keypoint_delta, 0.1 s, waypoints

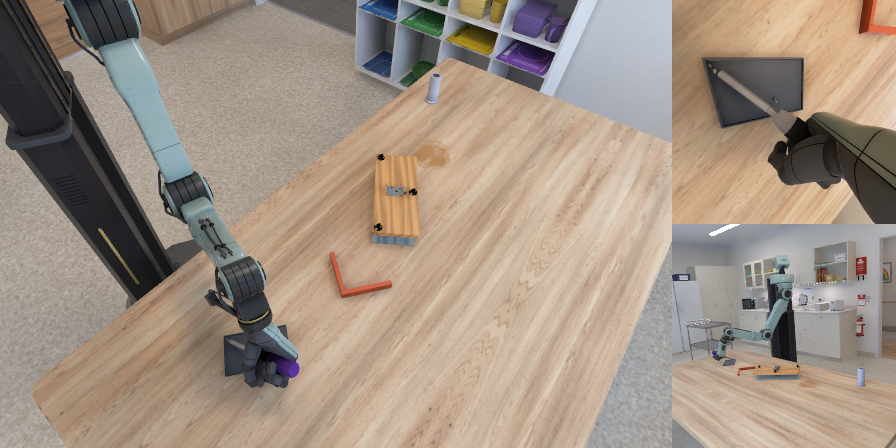R -159 888 269, -22 54 -81, 64 71 29, 0, tips 44 76 123, 27 49 78, 6 48 77, -13 45 71. Base. Camera 945, 0 78 63, 100 0 0

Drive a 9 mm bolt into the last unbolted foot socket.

R505506493501515510499514514t500501499i501507493m500508495r500502497 B500500500
